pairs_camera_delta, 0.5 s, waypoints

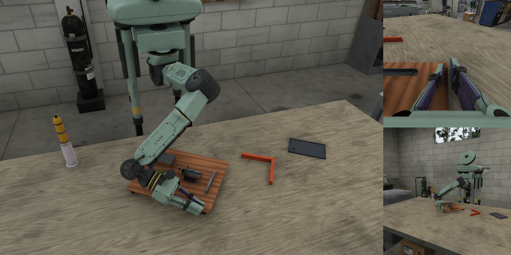R 20 255 917, 87 49 -5, -35 55 -76, 14. Base. Camera 779, -1 -81 -58

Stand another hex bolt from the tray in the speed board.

position x=+0 y=+0 z=+0 grip=-14
